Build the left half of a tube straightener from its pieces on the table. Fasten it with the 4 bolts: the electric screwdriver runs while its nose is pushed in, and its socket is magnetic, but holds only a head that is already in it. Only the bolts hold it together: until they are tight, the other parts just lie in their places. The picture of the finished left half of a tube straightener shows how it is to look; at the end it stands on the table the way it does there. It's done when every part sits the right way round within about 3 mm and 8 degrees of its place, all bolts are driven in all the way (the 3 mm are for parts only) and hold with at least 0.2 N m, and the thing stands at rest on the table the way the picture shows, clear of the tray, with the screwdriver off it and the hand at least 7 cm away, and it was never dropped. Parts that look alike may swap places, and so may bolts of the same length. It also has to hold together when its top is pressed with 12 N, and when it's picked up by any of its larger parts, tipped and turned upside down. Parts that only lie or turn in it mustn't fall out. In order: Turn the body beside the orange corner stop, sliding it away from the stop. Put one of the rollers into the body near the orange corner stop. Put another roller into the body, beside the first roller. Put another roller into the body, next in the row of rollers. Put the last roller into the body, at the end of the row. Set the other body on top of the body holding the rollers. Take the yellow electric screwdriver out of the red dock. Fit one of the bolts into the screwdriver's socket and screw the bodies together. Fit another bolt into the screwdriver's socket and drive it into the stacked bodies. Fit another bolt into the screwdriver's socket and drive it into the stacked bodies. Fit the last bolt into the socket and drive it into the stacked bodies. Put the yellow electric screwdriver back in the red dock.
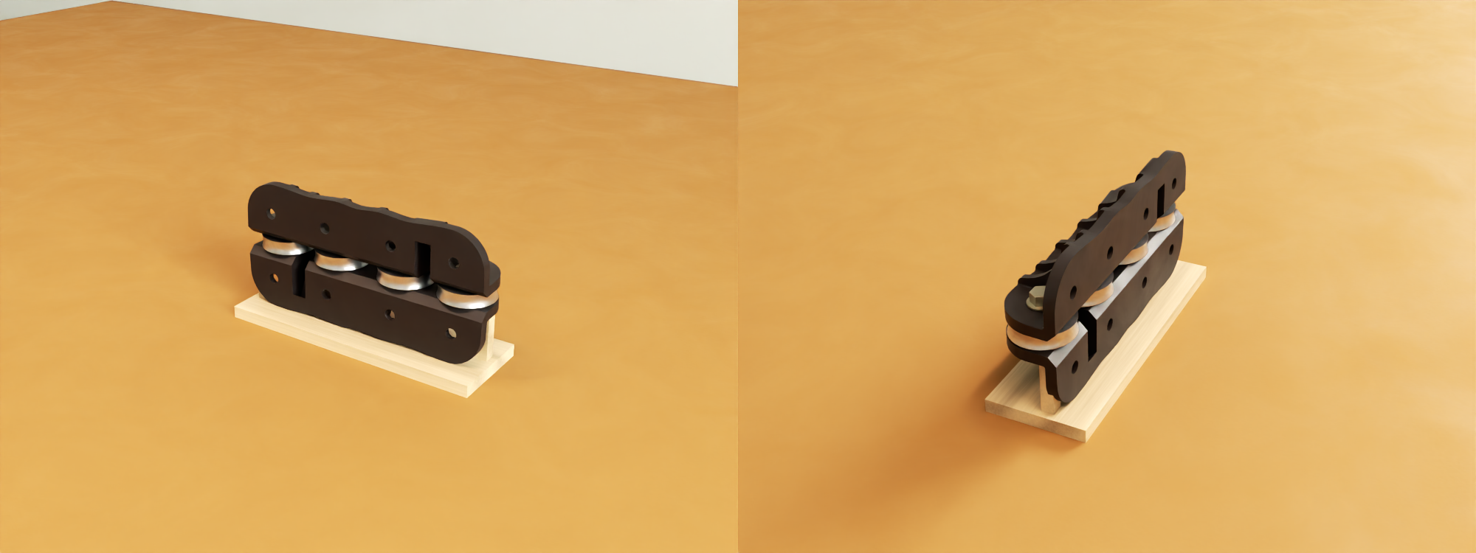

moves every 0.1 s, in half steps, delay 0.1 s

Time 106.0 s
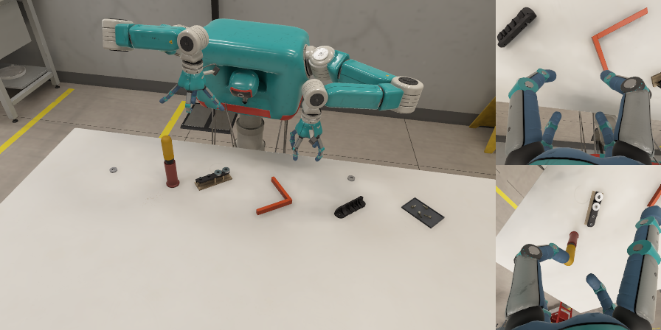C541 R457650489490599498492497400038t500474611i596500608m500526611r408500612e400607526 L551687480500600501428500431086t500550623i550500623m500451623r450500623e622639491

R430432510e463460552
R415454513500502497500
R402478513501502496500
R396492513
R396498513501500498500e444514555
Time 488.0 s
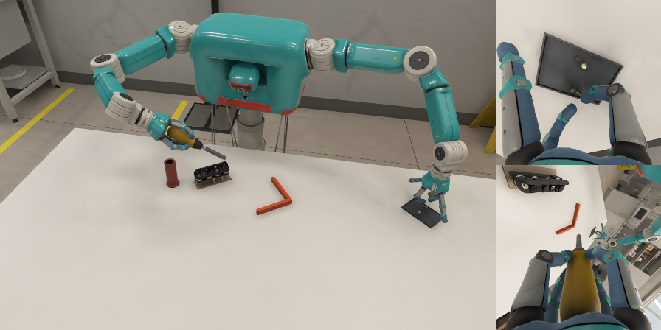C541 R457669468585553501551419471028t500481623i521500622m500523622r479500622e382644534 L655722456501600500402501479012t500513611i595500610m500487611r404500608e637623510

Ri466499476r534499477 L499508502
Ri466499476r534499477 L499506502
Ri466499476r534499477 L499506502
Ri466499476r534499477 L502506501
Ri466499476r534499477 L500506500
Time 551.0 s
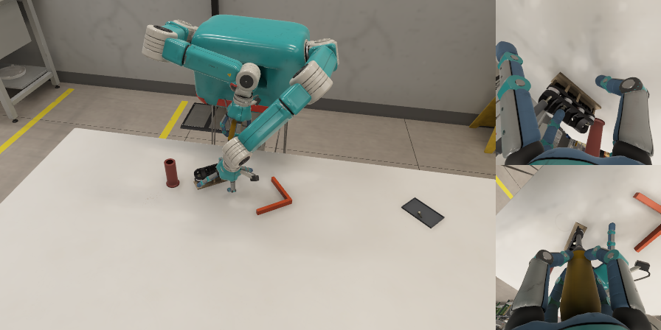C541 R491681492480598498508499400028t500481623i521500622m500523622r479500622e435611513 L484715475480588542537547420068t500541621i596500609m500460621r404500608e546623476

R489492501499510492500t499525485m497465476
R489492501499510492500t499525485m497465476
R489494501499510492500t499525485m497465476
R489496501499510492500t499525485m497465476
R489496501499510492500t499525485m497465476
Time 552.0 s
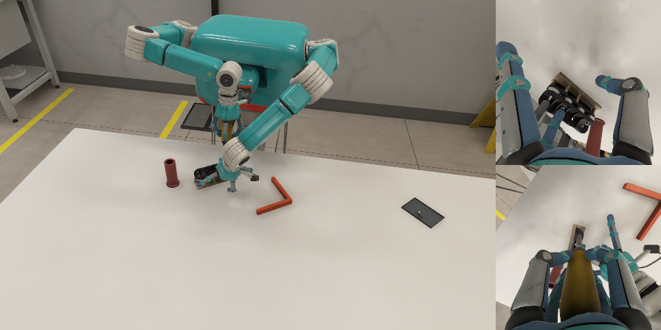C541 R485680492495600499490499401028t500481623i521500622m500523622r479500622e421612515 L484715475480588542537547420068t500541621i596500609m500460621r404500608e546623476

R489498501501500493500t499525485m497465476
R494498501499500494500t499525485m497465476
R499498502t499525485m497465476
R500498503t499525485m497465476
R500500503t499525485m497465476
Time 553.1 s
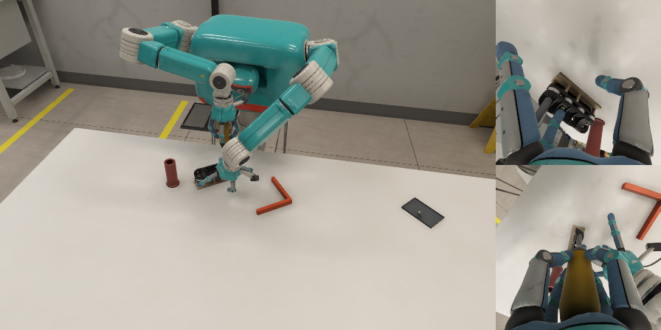C541 R483682492500600499490499401028t500481623i521500622m500523622r479500622e416615516 L484715475480588542537547420068t500541621i596500609m500460621r404500608e546623476

R502496501t499525485m497465476
Rt499525485m497465476
R499496502t499525485m497465476
Rt499525485m497465476
Rt499525485m497465476
Rt499525485m497465476
Rt499525485m497465476
Rt499525485m497465476
Rt499525485m497465476
Rt499525485m497465476
Rt499525485m497465476
Rt499525485m497465476
Rt499525485m497465476
Rt499525485m497465476
Rt499525485m497465476
Rt499525485m497465476
Rt499525485m497465476
Rt499525485m497465476
Rt499525485m497465476
Rt499525485m497465476
Rt499525485m497465476
Rt499525485m497465476
Rt499525485m497465476
Rt499525485m497465476
Rt499525485m497465476
Rt499525485m497465476
Rt499525485m497465476
Rt499525485m497465476
Rt499525485m497465476
Rt499525485m497465476
Rt499525485m497465476
Rt499525485m497465476
Rt499525485m497465476
Rt499525485m497465476
Rt499525485m497465476
Rt499525485m497465476
Rt499525485m497465476
Rt499525485m497465476
Rt499525485i466501476m497465476
Rt499525485i466501476m497465476
Rt499525485i466501476m497465476
Rt499525485i466501476m497465476
Rt499525485i466501476m497465476
Rt499525485i466501476m497465476
Rt499525485i466501476m497465476
Rt499525485i466501476m497465476
Rt499525485i466501476m497465476
Rt499525485i466501476m497465476
Rt499525485i466501476m497465476
Rt499525485i466501476m497465476
Rt499525485i466501476m497465476
Rt499525485i466501476m497465476
Rt499525485i466501476m497465476
Rt499525485i466501476m497465476
Rt499525485i466501476m497465476
Rt499525485i466501476m497465476
Rt499525485i466501476m497465476
Rt499525485i466501476m497465476
Rt499525485i466501476m497465476r535501476
Rt499525485i466501476m497465476
Rt499525485i466501476m497465476
Rt499525485i466501476m497465476r534501476
Rt499525485i466501476m497465476r534501476
Rt499525485i466501476m497465476r534501476
Rt499525485i466501476m497465476
Rt499525485i466501476m497465476
Rt499525485i466501476m497465476
Rt499525485i466501476m497465476
Rt499525485i466501476m497465476r535501476
Rt499525485i466501476m497465476r535501476
Rt499525485i466501476m497465476r535501476
Rt499525485i466501476m497465476r534501476
Rt499525485i466501476m497465476r535501476
Rt499525485i466501476m497465476r535501476
Rt499525485i466501476m497465476r535501476
Rt499525485i466501476m497465476r535501476
Rt499525485i466501476m497465476r535501476
Rt499525485i466501476m497465476r535501476
Rt499525485i466501476m497465476r535501476
Rt499525485i466501476m497465476r535501476
Rt499525485i466501476m497465476r535501476
Rt499525485i466501476m497465476r535501476
Rt499525485i466501476m497465476r535501476
Rt499525485i466501476m497465476r535501476
Rt499525485i466501476m497465476r535501476
Rt499525485i466501476m497465476r535501476
Rt499525485i466501476m497465476r535501476
Rt499525485i466501476m497465476r535501476
Rt499525485i466501476m497465476r535501476
Rt499525485i466501476m497465476r535501476
Rt499525485i466501476m497465476r535501476
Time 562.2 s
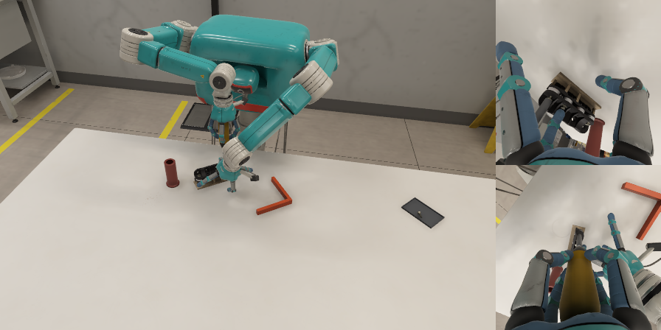C541 R483682492500600499490499401028t500481623i521500622m500523622r479500622e416615516 L484715475480588542537547420068t500541621i596500609m500460621r404500608e546623476

Rt499525485i466501476m497465476r535501476
Rt499525485i466501476m497465476r535501476
Rt499525485i466501476m497465476r535501476
Rt499525485i466501476m497465476r535501476
Rt499525485i466501476m497465476r535501476
Rt499525485i466501476m497465476r535501476
Rt499525485i466501476m497465476r535501476
Rt499525485i466501476m497465476r535501476
Rt499525485i466501476m497465476r535501476
Rt499525485i466501476m497465476r535501476
Rt499525485i466501476m497465476r535501476
Rt499525485i466501476m497465476r535501476
Rt499525485i466501476m497465476r535501476
Rt499525485i466501476m497465476r535501476
Rt499525485i466501476m497465476r535501476
Rt499525485i466501476m497465476r535501476
Rt499525485i466501476m497465476r535501476
Rt499525485i466501476m497465476r535501476
Rt499525485i466501476m497465476r535501476
Rt499525485i466501476m497465476r535501476
Rt499525485i466501476m497465476r535501476
Rt499525485i466501476m497465476r535501476
Rt499525485i466501476m497465476r535501476
Rt499525485i466501476m497465476r535501476
Rt499525485i466501476m497465476r535501476
Rt499525485i466501476m497465476r535501476
Rt499525485i466501476m497465476r535501476
Rt499525485i466501476m497465476r535501476
Rt499525485i466501476m497465476r535501476
Rt499525485i466501476m497465476r535501476
Rt499525485i466501476m497465476r535501476
Rt499525485i466501477m497465477r535501476
Rt499525485i466501477m497465477r535501476
Rt499525485i466501476m497465476r535501476
Rt499525485i466501476m497465476r535501476
Rt499525485i466501476m497465476r535501476
Rt499525485i466501477m497465477r535501476
Rt499525485i466501477m497465477r535501476
Rt499525485i466501476m497465476r535501476
Rt499525485i466501476m497465476r535501476
Rt499525485i466501476m497465476r535501476
Rt499525485i466501477m497465477r535501476
Rt499525485i466501477m497465477r535501476
Rt499525485i466501477m497465477r535501476
Rt499525485i466501476m497465476r535501476
Rt499525485i466501476m497465476r535501476
Rt499525485i466501477m497465477r535501476
Rt499525485i466501477m497465477r535501476
Rt499525485i466501477m497465477r535501476
Rt499525485i466501476m497465476r535501476
Rt499525485i466501476m497465476r535501476
Rt499525485i466501477m497465477r535501476
Rt499525485i466501477m497465477r535501476
Ri466501477m497465477r535501476
Ri466501477m497465477r535501476
Ri466501477m497465477r535501476
Rt499525485i466501476m497465476r535501475
Rt499525485i466501476m497465476r535501475
Ri466501477m497465477r535501476
Rt499525485i466501477m497465477r535501476
Ri466501477m497465477r535501476
Ri466501477m497465477r535501476
Rt499525485i466501476m497465476r535501475
Rt499525485i466501476m497465476r535501475
Ri466501477m497465477r535501476
Ri466501477m497465477r535501476
Ri466501477m497465477r535501476
Rt499525485i466501476m497465476r535501475
Rt499525485i466501476m497465476r535501475
Ri466501477m497465477r535501476
Ri466501477m497465477r535501476
Ri466501477m497465477r535501476
Rt499525485i466501476m497465476r535501475
Rt499525485i466501476m497465476r535501475
Ri466501477m497465477r535501476
Ri466501477m497465477r535501476
Ri466501477m497465477r535501476
Rt499525485i466501476m497465476r535501475
Rt499525485i466501476m497465476r535501475
Ri466501477m497465477r535501476
Ri466501477m497465477r535501476
Ri466501477m497465477r535501476
Rt499525485i466501476m497465476r535501475
Rt499525485i466501476m497465476r535501475
Ri466501477m497465477r535501476
R500498503i466501477m497465477r535501476 L498488499
R500500503i466501477m497465477r535501476 L492476494
R500510503i466501477m497465477r535501476 L489468488
R500524503i466501477m497465477r535501476 L488466490
R502532501i466501477m497465477r535501476 L488466490
R500538503500500503500t500526484i467500478r534500478 L488466490
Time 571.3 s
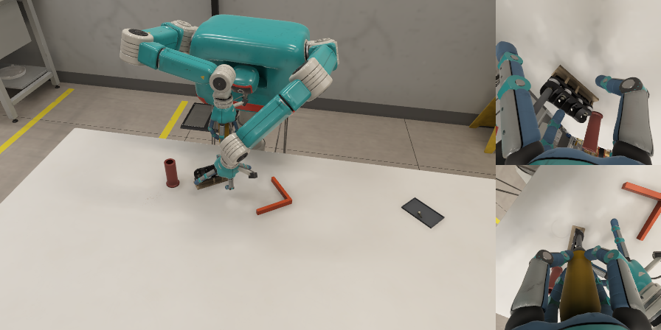C541 R483683492500600499489499401028t500481623i521500622m500523622r479500622e416615515 L482710473480588542537547420068t500541621i596500609m500460621r404500608e546620477

R499542504r533500478 L489468488
R496542505502500504500m500465478 L490472487
R495542503r533500479 L493480489
L497490495
R496542505
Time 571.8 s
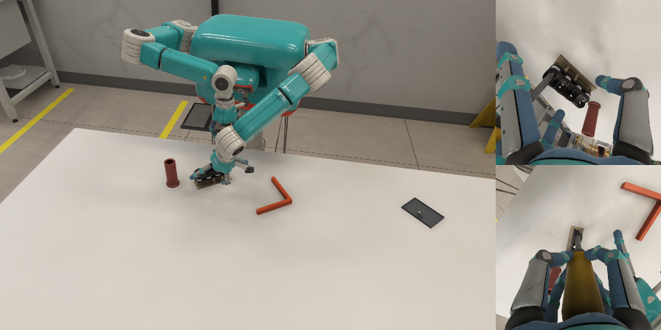C541 R484684492500600497490497401028t500482622i521500621m500523622r480500621e417616515 L479703471480588542537547420068t500541621i596500609m500460621r404500608e545618478

hold
hold
hold
R496542502
hold
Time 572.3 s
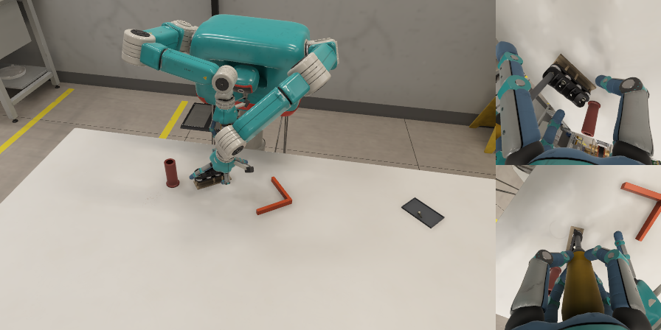C541 R484684492500600497490497401028t500482622i521500621m500523622r480500621e417616515 L479703471480588542537547420068t500541621i596500609m500460621r404500608e544618478

R495542503
hold
hold
R495542503
hold
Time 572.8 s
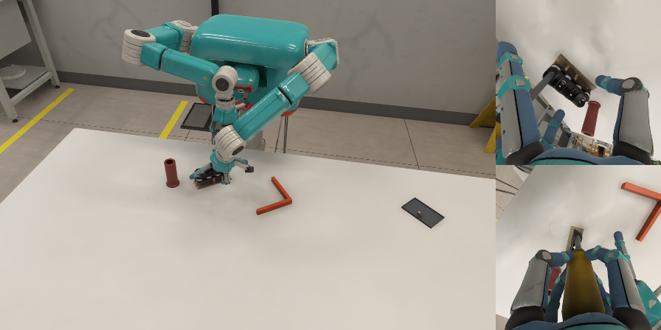C541 R484684492499600497490497401028t500482622i521500621m500523622r480500621e417616515 L479703471480588542537547420068t500541621i596500609m500460621r404500608e545618478

R495542503
hold
R495542503
hold
R495542503
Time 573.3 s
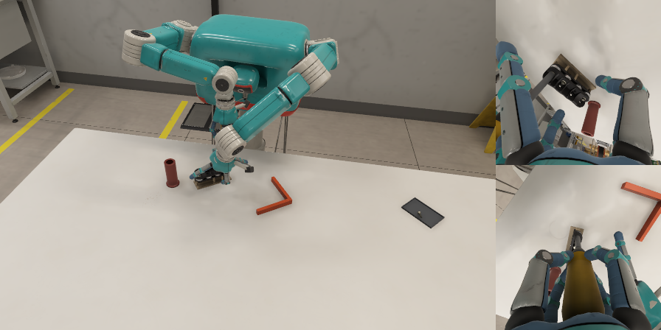C541 R484685492499600497490497401028t500482622i521500621m500523622r480500621e417616515 L479703471480588542537547420068t500541621i596500609m500460621r404500608e545618478

hold
R495542503
hold
R495542503
hold
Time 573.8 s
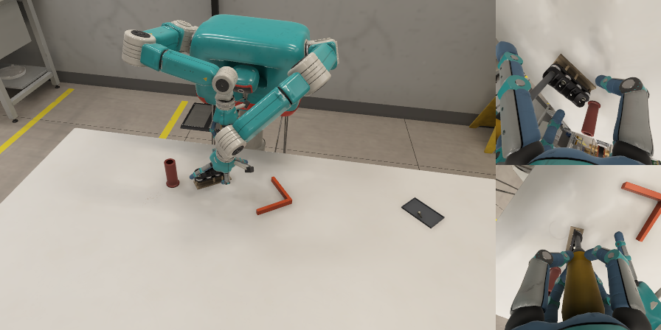C541 R484685492499600497490497401028t500482622i521500621m500523622r480500621e417616515 L479702471480588542537547420068t500541621i596500609m500460621r404500608e545618478

R495542503
hold
R495542503
hold
hold
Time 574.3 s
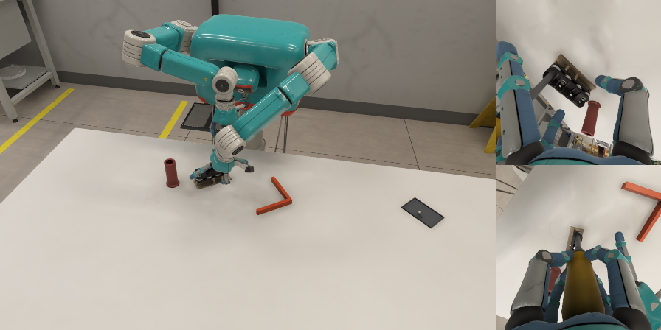C541 R484685492499600497490497401028t500482622i521500621m500523622r480500621e417617515 L479702471480588542537547420068t500541621i596500609m500460621r404500608e545618478

hold
hold
hold
hold
R495532503
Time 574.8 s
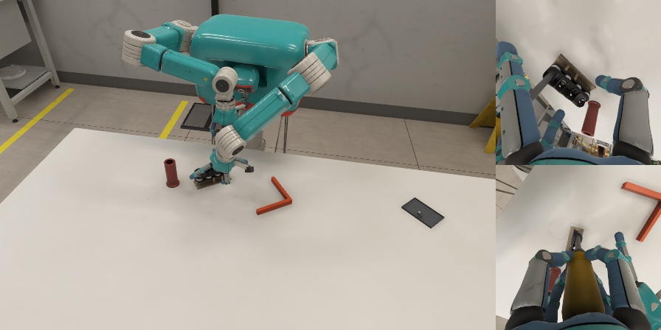C541 R485685492499600497489497401028t500482622i521500621m500523622r480500621e417617515 L479702471480588542537547420068t500541621i596500609m500460621r404500608e545618478

R495518503
R493506502
R496494502
R499488504
R500490503r534500478
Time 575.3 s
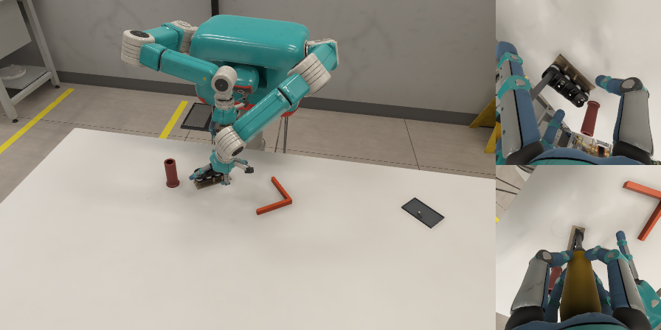C541 R484684492499600498489498401028t500481623i521500621m500523622r479500622e417616515 L479703470480588542537547420068t500541621i596500609m500460621r404500608e545618478

hold
Rr534500477
Rm500465477
hold
hold
R500496503
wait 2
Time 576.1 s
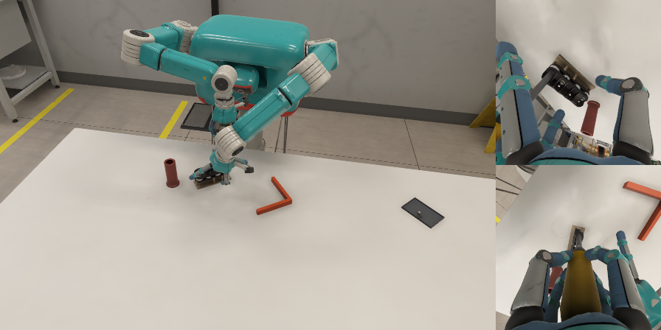C541 R484684492499600498490498401028t500481623i521500622m500523622r479500622e417616515 L479703470480588542537547420068t500541621i596500609m500460621r404500608e545618478

hold
hold
hold
hold
hold
hold
hold
hold
hold
hold
hold
hold
hold
hold
hold
hold
hold
hold
hold
hold
Rr534500476
hold
hold
hold
hold
hold
hold
hold
hold
hold
hold
hold
Rt500525484
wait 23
Rt500523486i469500481m500467479r532500478 L500500503
Rt500520490i473500486m500471484r529500483 L496514507
Rt500518491i477500488m500474487r525500486 L493530515
Rt500516493i479500490m500477489r523500488 L493538518
Rt500515493i480500491m500478490r521500489 L494540521
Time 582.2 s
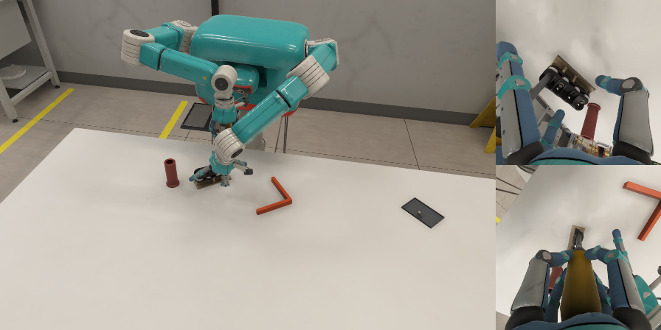C541 R484684492499600498489498401029t500481623i521500622m500523622r479500622e417616515 L478706472480588542537547420068t500541621i596500609m500460621r404500608e544620478

Rt500514494i481500492m500480491r520500490 L492540519
Ri482499492r519499490 L493536518
Rt500513494i483499493m500481492r519499491 L492526516
Rm500482492r518499491 L493516515
Rt500512494 L495510509
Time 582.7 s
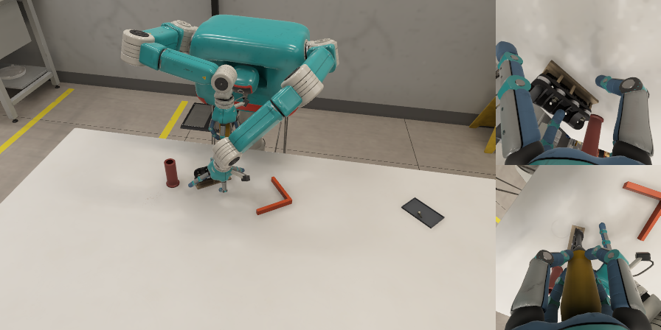C541 R484683492499600498489498401029t500481623i522500622m500523623r479500622e417616515 L476717476480588542537547420068t500541621i596500609m500460621r404500608e541626478

Ri484499493 L499510504
Ri484499493r517499492 L503510500
Ri484499493r517499492 L503510497
Ri484499493m500483493r517499492 L504508495
Ri484499493r517499492 L504510495m500501500
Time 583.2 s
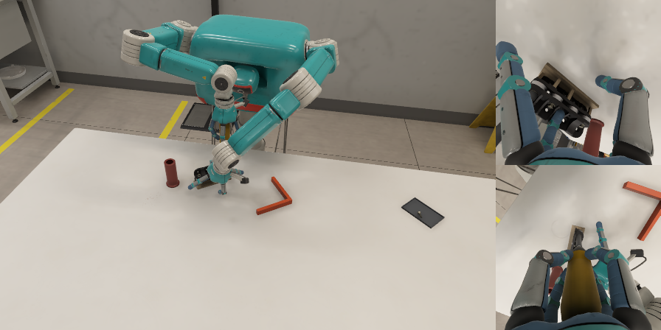C541 R484683492499600498489498401030t500481623i522500622m500523623r479500622e417616515 L476720477480588543537547420069t500541621i596500609m500458621r404500608e540629478

R502496501500494500500i484499493r517499492 L503508497m500503500
R502494501500490500500t500512495i484499493r517499492 Lm500506500
R499490502500492500500i484499493r517499492 Lm500508500
R499488502i484499493r517499492 Lm500509500
R502484501i484499493 Lm500510500
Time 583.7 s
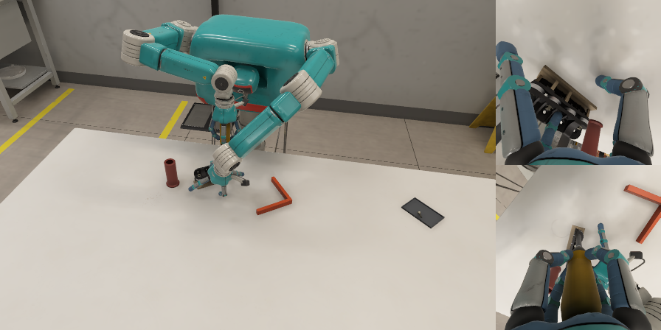C541 R484683492499600498494498400030t500481624i522500622m500524623r479500622e417616515 L476721476479588543537548420074t500541621i596500609m500454621r404500608e540630478

R502480501i484499493r517499491 L502504501m500511500
R502480501i484499493r517499491 Lm500512500
R500484500i484499493 Lm500513500
Ri484499493r517499492 Lm500514500
Ri484499493r517499492 Lm500515500
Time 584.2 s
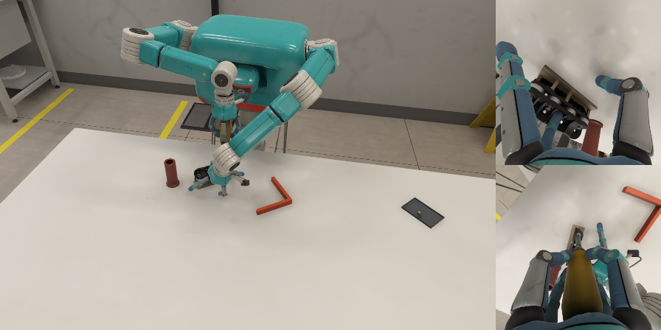C541 R484680492499600498495498400030t500481624i522500623m500524623r479500622e417614515 L476720476479588543537548420073t500541621i596500609m500454621r404500608e540630478

Ri484499493r517499492 Lm500516499
Ri484499493r517499492 Lm500516499
Ri484499493r517499492 Lm500517499
R500494503i484499493r517499492 Lm500518499
R500488503i484499493r517499492 L500500503m500518498
R500480500i484499493r517499492 L499496507m500519498
R500478500i484499493r517499492 L499492507m500518497
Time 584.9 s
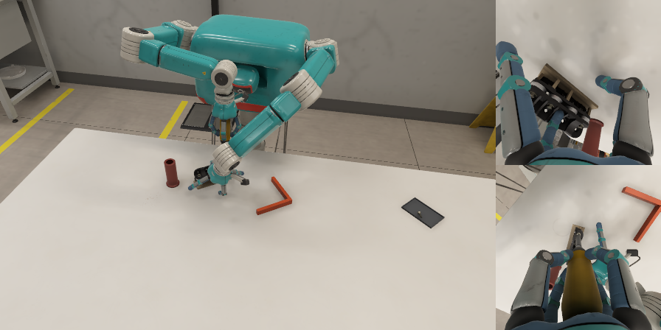C541 R484679492499600498495498400030t500481624i522500623m500524623r479500622e417614516 L476720476479588544536548420069t500541621i596500609m500458622r404500608e540630478

R500480500i484499493r517499492 L500488503
R500484500i484499493r517499492 L503484497
R500484503i484499493r517499492 L506478489m500505499
R500486503i484499493r517499492 L510478482m500498500
R500488503i484499492r517499492 L511484480m500489502
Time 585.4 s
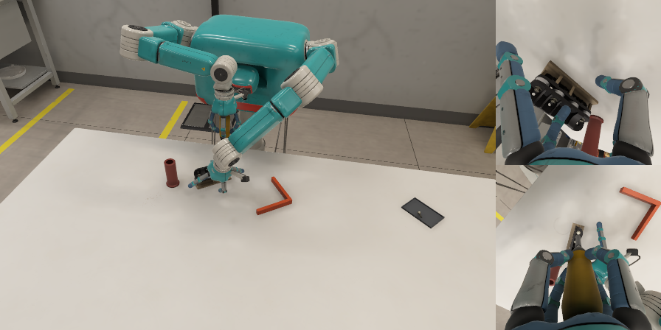C541 R484676492499600498495498400030t500481624i522500623m500524623r479500622e416612516 L477716475480588542537547420054t500541621i596500609m500473619r404500608e541627478

Ri484499492r517499492 L509492486m500487502
Ri484499492m501483492r517499492
Ri484499493m501483492r517499492
Ri484499493m501483492r517499492 Lm500497500
Ri484499493m501483493r517499492
